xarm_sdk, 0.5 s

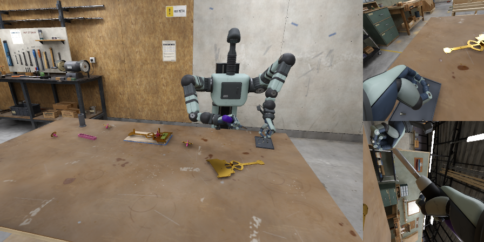R 631 -41 146, 76 48 -44, -2 69 72, 0, tips 30 54 86, 17 30 59, 5 30 59, -8 26 55. L 510 125 50, 15 -58 -80, -79 -56 26, 0, tips 15 -32 90, 16 -43 92, 5 -38 52, -9 -36 47. Base. Camera 1568 -277 526, -94 -6 -34, -6 100 0
right.set_servo_cartesian([630.9, -41.4, 146.4, 121.7, 32.2, 140.6])
right.set_gripper_position(0)
right.move_thumb(29.8, 53.7, 85.8)
right.move_index(16.6, 30.1, 59.0)
right.move_middle(4.7, 30.0, 58.7)
right.move_ring(-7.6, 26.1, 54.7)
left.set_servo_cartesian([510.0, 124.8, 50.3, 162.4, -32.4, -44.9])
left.set_gripper_position(0)
left.move_thumb(15.0, -32.2, 90.1)
left.move_index(16.0, -42.6, 91.5)
left.move_middle(5.1, -37.7, 52.5)
left.move_ring(-8.8, -36.0, 46.6)
base.move(0.0, 0.0, 0.0)

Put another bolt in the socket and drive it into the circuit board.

right.set_servo_cartesian([622.4, 9.0, 129.9, 121.9, 32.2, 140.7])
right.move_thumb(28.7, 55.2, 85.0)
right.move_index(18.4, 38.0, 47.9)
right.move_middle(5.4, 36.2, 45.4)
right.move_ring(-8.5, 37.0, 42.7)
left.set_servo_cartesian([501.9, 110.3, 64.1, 152.6, -40.4, -44.6])
left.move_thumb(16.7, -43.7, 83.8)
left.move_index(19.0, -30.6, 82.5)
left.move_middle(5.1, -37.7, 52.4)
left.move_ring(-8.8, -36.0, 46.5)
base.move(0.1, 0.0, 0.0)
